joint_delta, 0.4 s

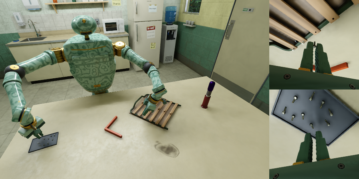R joints 104 40 -125 68 -98 84 -55, 558 -359 40, -16 -6 -99, 80 -59 -9, 9. L joints 73 40 -59 58 128 -112 -60, 579 305 66, -14 -40 -91, 95 -32 0, 6. Torso joints 260. Base. Camera 1193 99 692, -81 19 -55, 25 97 -3

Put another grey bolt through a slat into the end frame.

R500500500503498497505501 L486492506473481517470499 B500500500
